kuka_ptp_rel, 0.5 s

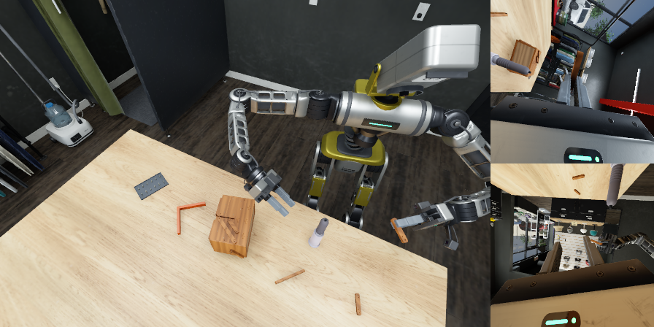R joints 101 84 -104 104 -28 47 88, 465 -263 328, 41 83 -38, -90 30 -33, 41. L joints 36 54 -43 123 -78 17 65, 444 55 336, 44 -90 0, 16 8 98, 9. Torso joints 423. Base. Camera 837 -275 1000, -59 -19 -78, -26 96 -3

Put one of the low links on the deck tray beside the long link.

R: PTP_REL {A1 -21.30, A2 -4.10, A3 10.54, A4 12.66, A5 53.54, A6 -13.59, A7 -67.54}
R: GRIP(44.2)
L: PTP_REL {A1 -10.50, A2 -23.86, A3 12.51, A4 -1.37, A5 16.62, A6 -2.51, A7 -9.49}
L: GRIP(0.0)
